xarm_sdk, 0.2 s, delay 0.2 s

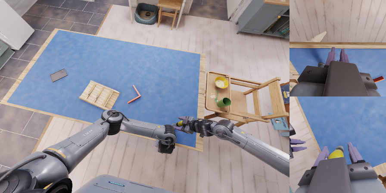R 363 -193 164, 14 48 -87, 96 -27 0, 64. L 204 -104 89, 0 0 -100, 19 98 0, 19. Base. Camera 215 12 931, 35 8 -93, 21 -98 0
right.set_servo_cartesian([362.6, -192.8, 163.7, 179.8, -29.7, 74.2])
right.set_gripper_position(578)
left.set_servo_cartesian([203.6, -104.0, 89.2, 180.0, 0.1, 168.9])
left.set_gripper_position(170)
base.move(0.0, 0.0, 0.0)

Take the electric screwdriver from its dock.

right.set_servo_cartesian([362.5, -192.8, 163.8, 179.8, -29.7, 74.2])
right.set_gripper_position(130)
base.move(0.0, 0.1, 0.0)
